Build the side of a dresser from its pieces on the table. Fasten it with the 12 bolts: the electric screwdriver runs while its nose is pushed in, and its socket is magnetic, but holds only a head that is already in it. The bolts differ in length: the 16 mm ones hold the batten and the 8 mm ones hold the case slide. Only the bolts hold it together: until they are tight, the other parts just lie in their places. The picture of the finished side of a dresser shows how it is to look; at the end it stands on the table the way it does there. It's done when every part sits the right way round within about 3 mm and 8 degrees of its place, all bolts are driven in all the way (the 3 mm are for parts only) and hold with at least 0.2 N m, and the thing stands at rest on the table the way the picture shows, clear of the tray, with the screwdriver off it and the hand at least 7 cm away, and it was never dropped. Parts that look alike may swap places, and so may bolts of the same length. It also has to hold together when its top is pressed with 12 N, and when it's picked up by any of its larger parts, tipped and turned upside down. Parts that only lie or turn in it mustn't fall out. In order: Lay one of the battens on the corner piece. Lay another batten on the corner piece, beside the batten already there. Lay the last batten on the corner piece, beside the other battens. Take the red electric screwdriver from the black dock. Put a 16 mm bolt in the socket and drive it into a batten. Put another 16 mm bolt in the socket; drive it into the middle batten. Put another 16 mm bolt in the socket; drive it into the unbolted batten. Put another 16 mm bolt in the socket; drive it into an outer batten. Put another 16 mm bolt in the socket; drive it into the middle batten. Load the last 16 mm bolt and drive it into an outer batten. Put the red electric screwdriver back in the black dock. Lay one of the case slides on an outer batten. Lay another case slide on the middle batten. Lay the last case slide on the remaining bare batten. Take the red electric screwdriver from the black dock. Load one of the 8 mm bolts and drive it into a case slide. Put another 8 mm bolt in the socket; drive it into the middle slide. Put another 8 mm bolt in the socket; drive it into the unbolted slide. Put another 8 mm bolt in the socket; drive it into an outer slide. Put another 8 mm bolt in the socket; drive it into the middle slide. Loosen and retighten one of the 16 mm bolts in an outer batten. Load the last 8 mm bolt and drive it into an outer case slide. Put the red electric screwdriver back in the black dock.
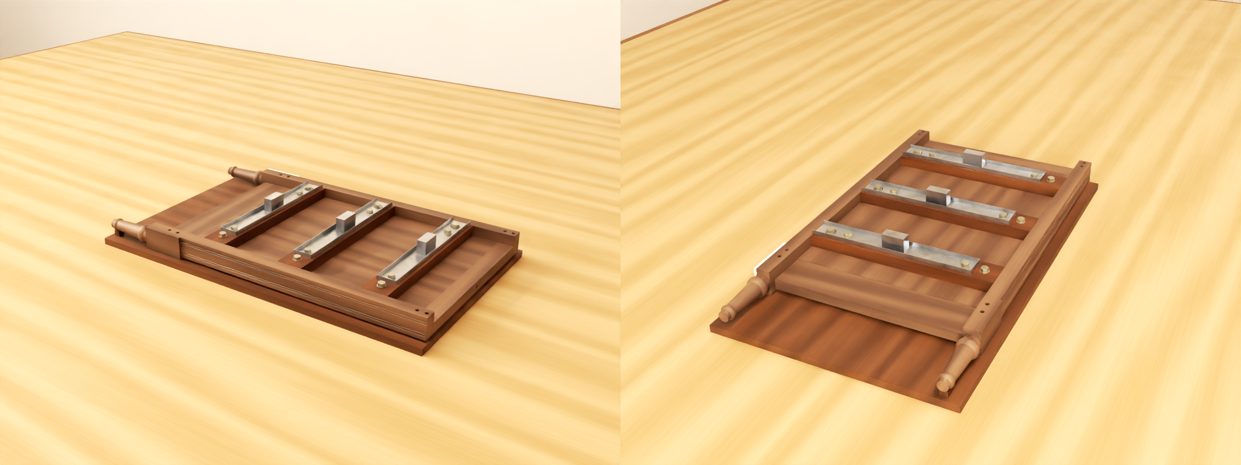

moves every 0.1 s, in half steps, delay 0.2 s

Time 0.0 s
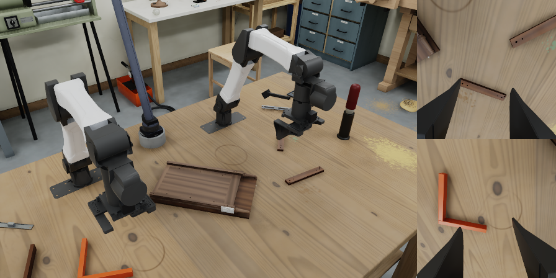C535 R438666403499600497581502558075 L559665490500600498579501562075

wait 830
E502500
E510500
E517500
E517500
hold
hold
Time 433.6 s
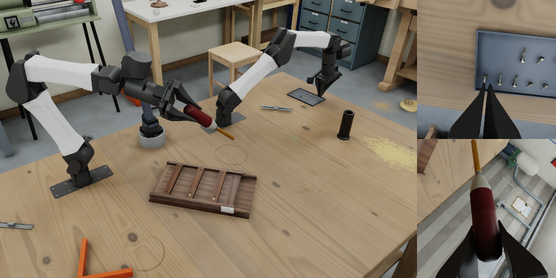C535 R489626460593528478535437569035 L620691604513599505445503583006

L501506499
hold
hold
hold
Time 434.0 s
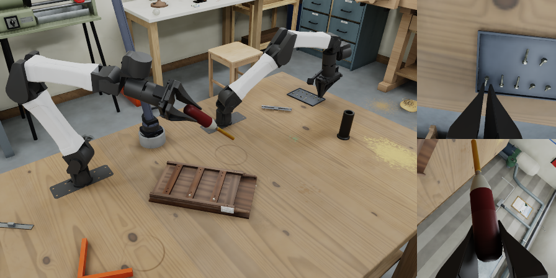C535 R489626460593528478535437569035 L621692604513599505445503583007

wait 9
L501504501
L501506501
L501508499
L500510500
L500510500
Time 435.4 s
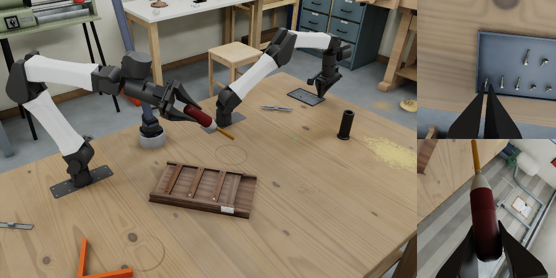C535 R489626460593528478535437569035 L621692604513599505445503583007

L501508499
L500506500
hold
hold
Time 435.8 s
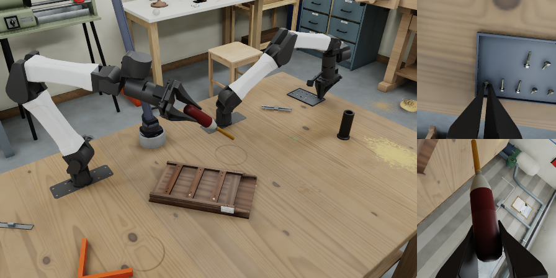C535 R489626460594528478535437569035 L620694604513599505445503583007

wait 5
L500502500
hold
L501502499
L501502499500498500497
hold
hold
hold
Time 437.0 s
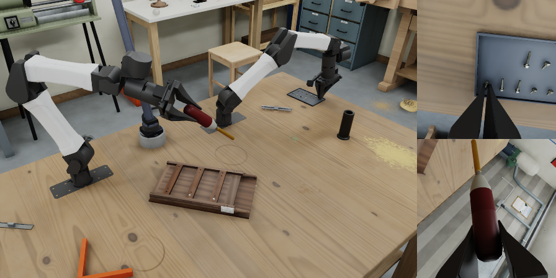C535 R489626460594528478535437569035 L620694604513599506445503583002

hold
hold
L501502499500500500496
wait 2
L501500499499500499508
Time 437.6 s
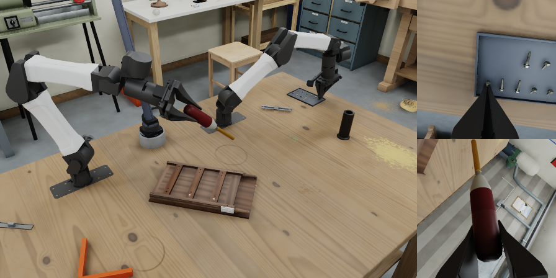C535 R489626460594528478535437569035 L620694604513599506445502583002

hold
hold
L501502499500500500508
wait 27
R514466500500500483500 L501498499
R521470504498498482500 L500494497
R537478511494494480500 L500486492
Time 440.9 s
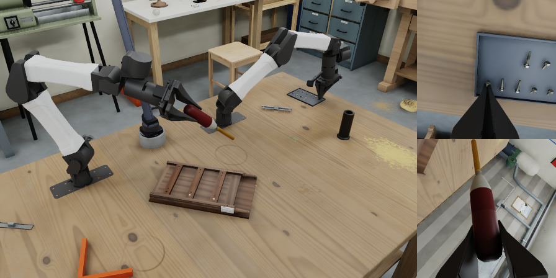C535 R489626460594528478535437569035 L620694604513599506445502583002

R556488523488488478500 L501474482497500500500
R567498534484484476500 L504464462494500500500
R567502543483480475500 L505462435493500499500
R557500544484482473500 L506468408492502500500
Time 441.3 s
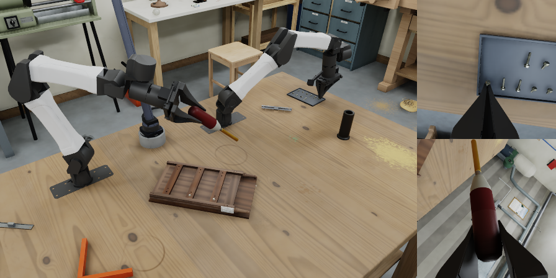C535 R493629462595525480531439573035 L621692602513599505445503583002

R543490533490486476500 L503476391489502500500
R529478522494490477500 L498482378486502500500
L491484369484502502500
L484486367484502502500
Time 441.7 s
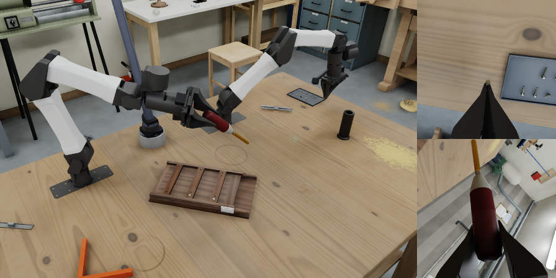C535 R502636470598519489519446582035 L622685587513599500446507584002

L477488372485500504500
L470490379486500506500
L464490382487502504500
L457488383487502504500
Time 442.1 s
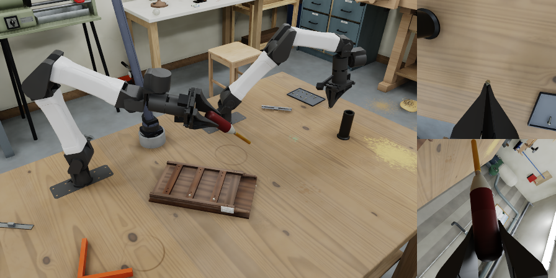C535 R503637471598517491517447583035 L619682562511599490447515583002

L447488385487502507500
L439488391487502510500
L433488396487502510500
L429488401489500509500
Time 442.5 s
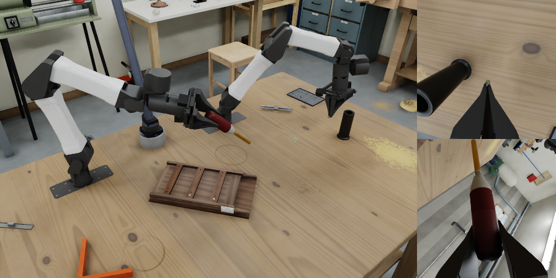C535 R503637471598517491517447583035 L611680540507598481447520583002

L426488406490500510500
L421490412490502513500
L417492416490502513500
L413494424490502513500
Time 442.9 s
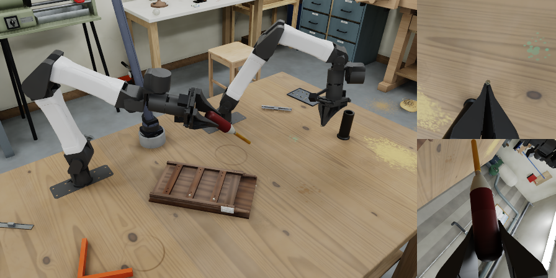C535 R503637471598517491517447583035 L598677521501597474447522582002

L407496432493502513500
L403496439495502514500
L402496444496502516500
L400496451496502516500
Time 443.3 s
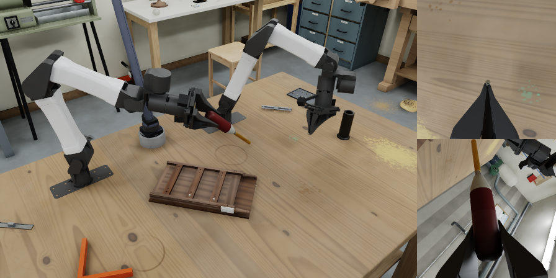C535 R503637471598517491517447583035 L582676506492595469446522581002

L395496456495502517500
L392496462496502518500
L391496466499502518500
L396496472500502517500
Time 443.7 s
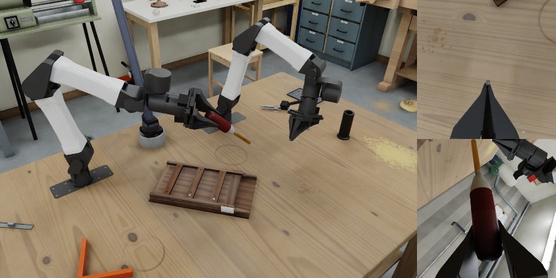C535 R503637471598517491517447583035 L563675496482592466446519582002

L406496479500502514500
L422494486500500511500
L438492490502500507500
L452490492501500504500
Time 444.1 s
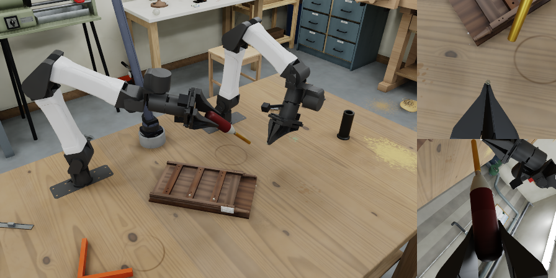C535 R503637471598517491517447583035 L543674490471590467445513583002

L469492492500500503500
L483494495
hold
hold
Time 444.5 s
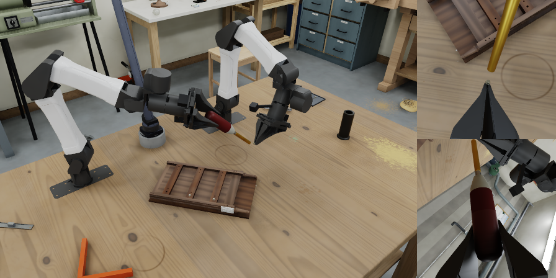C535 R503637471598517491517447583035 L533673489468589467445510583002

hold
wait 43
L497498497
L491498494
L490496493
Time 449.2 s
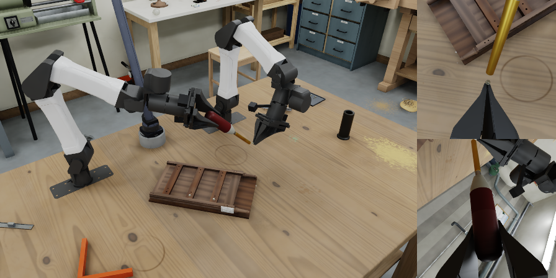C535 R503637471598517491517447583035 L533672489467589467445510583002

L491496494
L494496494
L494496494
L494496494
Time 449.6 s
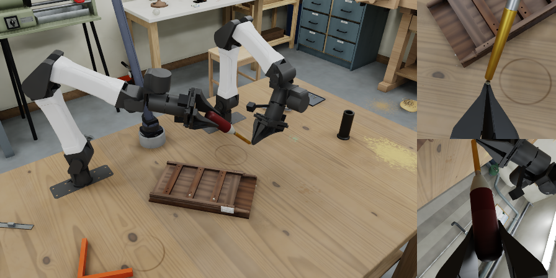C535 R503637471598517491517447583035 L531672488467589467445510583002

L496496496
hold
L499498499
hold
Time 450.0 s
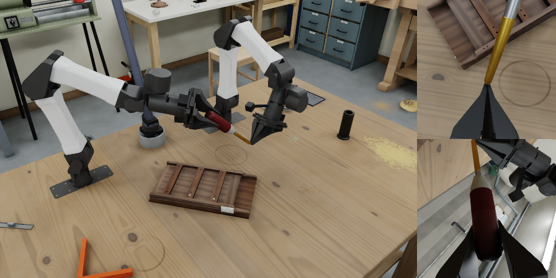C535 R503637471598517491517447583035 L530671487467589467445510583002

L500498497
L500496497
L500496500
L500496500496494499500
L500498497489486495500
L497498497491492497500
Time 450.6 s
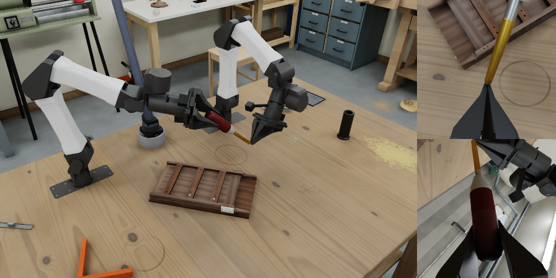C535 R503637471598517491517447583035 L530671487468589467444511582002

L499500499503504503500
L499498499514516508500
L499498499519520510500
L500498500509512506500
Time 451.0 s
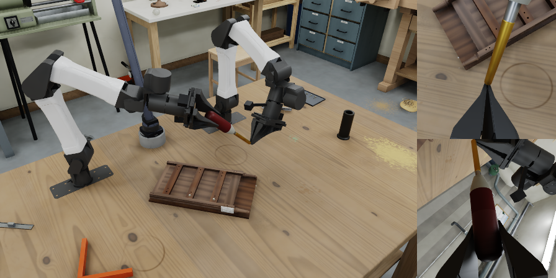C535 R503637471598517491517447583035 L530671487469588465443512581002

L501500499496496499500
L500500497490490496500
L499500499493492496500
hold
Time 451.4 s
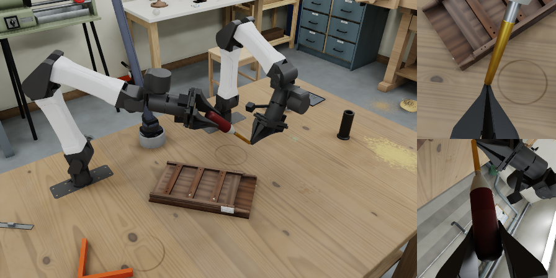C535 R503637471598517491517447583035 L530671487466589470447508584002

L500498500
hold
L499498499499500501500
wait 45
L499498499499500501514
L499498499499500501509
hold
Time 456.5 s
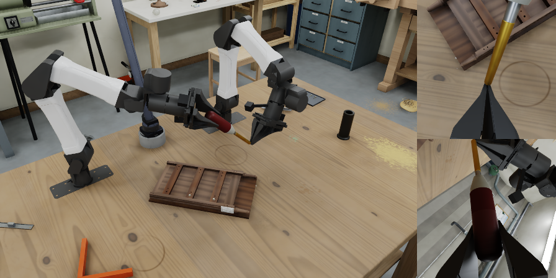C535 R503637471598517491517447583035 L530671487468589467445510583002

hold
hold
L500496500
L501492501
R510460501501500484500 L506488503499504499500
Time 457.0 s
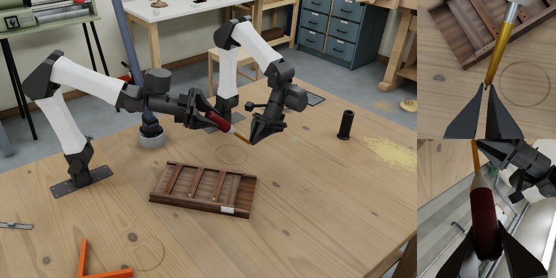C535 R503637471598517491517447583035 L530671487468589467445510583011

R510460498 L509484503496510499503
R504462490497502492500 L506484494491520494500
R497466483490502499500 L497490483487532490497
R481470468483502512500 L482498463483546486500
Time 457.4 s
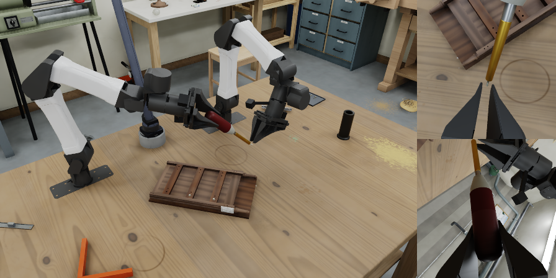C535 R503637471598518491517448583035 L531668487467589467448512585014

R464470454475502523500 L464506443477560483497
R441468449469500532500 L445512433473568482500
R423470450468496536500 L434514433471570481500
R409470453471494539500 L427514437471568483500
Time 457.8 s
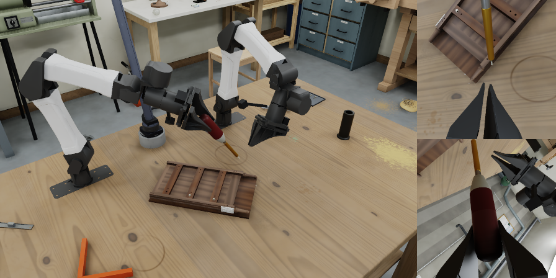C535 R496638464593535487527464589035 L527668479466588467479527594007

R399466458474492539500 L424514437471566483497
R403470465479492533500 L417516439470568485500
R418482470483492526500 L410518443470570485506
R447494477489494514500 L403522448469570486500
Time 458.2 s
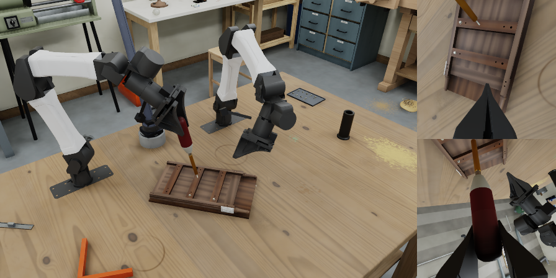C535 R476636455577561481530491595035 L513671467462586468525544586000

R477500481493496504500 L397526451466570486497
R500498483 L390530458464570488500
R510498487 L382530466466570489500
R514494491 L389532476470562491500
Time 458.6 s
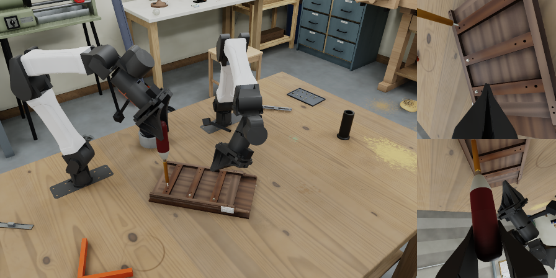C535 R465638451568571480528500596035 L494676458455584469564554555000

R515490493 L404536482473552493500
L428538488480538495500
L453538494487524496500
L476530496493512499500
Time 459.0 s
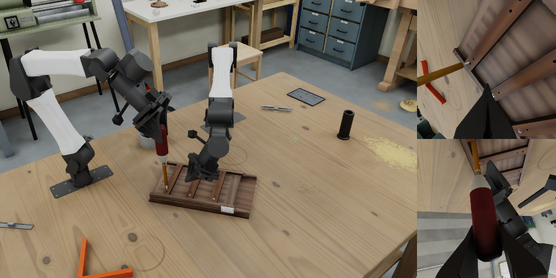C535 R464640451568571481528500596035 L475683453449581472581556516000

L490522499497506500500
L497512500
L500506500
hold
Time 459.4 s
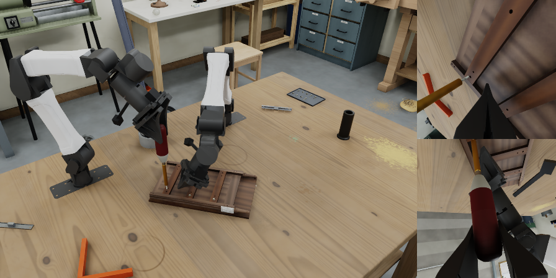C535 R464640451568571481528500596035 L471688453448581473583556507000

hold
hold
hold
hold
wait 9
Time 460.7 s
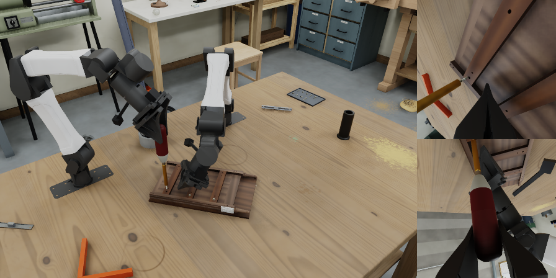C535 R464640451568571481528500596035 L471688453448581473583556507000

hold
hold
hold
hold
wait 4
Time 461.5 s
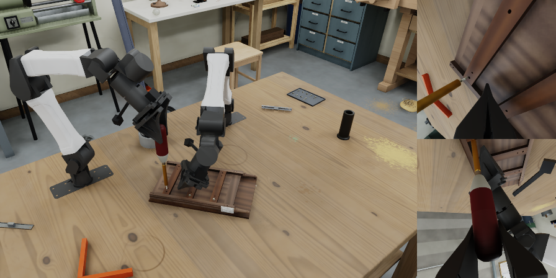C535 R464640451568571481528500596035 L471688453448581473583556507000

hold
hold
hold
hold
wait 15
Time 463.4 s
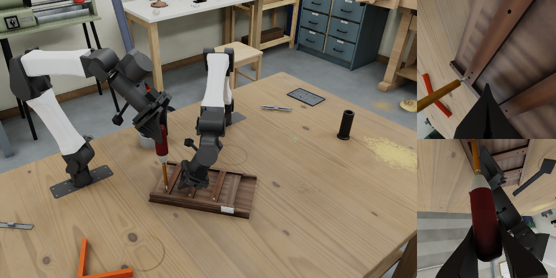C535 R464640451568571481528500596035 L471688453448581473583556507000

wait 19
R514486494
R513490490
R514490488
R513490490
R514490494
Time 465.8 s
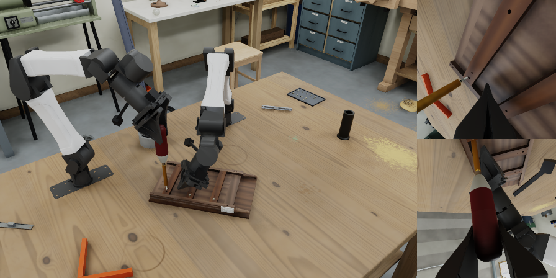C535 R464640450568571481528500596035 L471688453448581473583556507000

R514492494
R515490496
R515490496
R515490496
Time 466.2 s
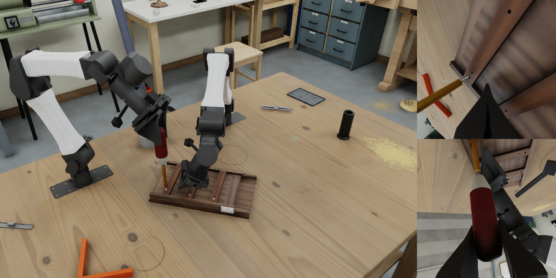C535 R464641449568571481528500596035 L471688453448581473583556507000

hold
hold
hold
hold
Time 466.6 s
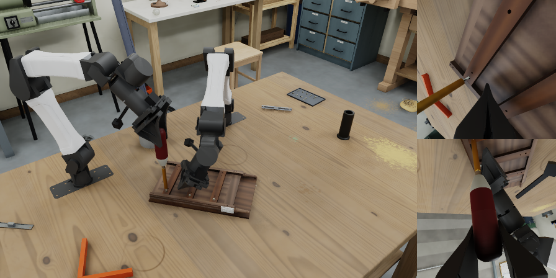C535 R464642449568571480528500596035 L471688453448581473583556507000

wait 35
R514488494
R514492491
R514492494
R516488498
R516486498
R515486496
